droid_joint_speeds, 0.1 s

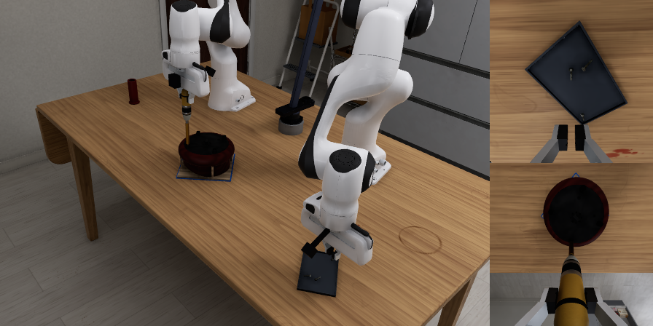R joints 2 6 37 121 -5 54 43, 495 -10 276, 2 0 -100, 0 100 0, 30. L joints -37 22 6 134 -8 27 -205, 494 615 69, -5 0 -100, -2 -100 0, 8. Camera 1236 1090 859, -57 -63 -53, -75 66 3

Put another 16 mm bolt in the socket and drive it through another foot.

[-0.01, 0.01, -0.01, -0.01, -0.01, 0.00, -0.01, 1.00, 0.00, 0.00, 0.00, 0.00, 0.00, 0.00, 0.00, 0.89]
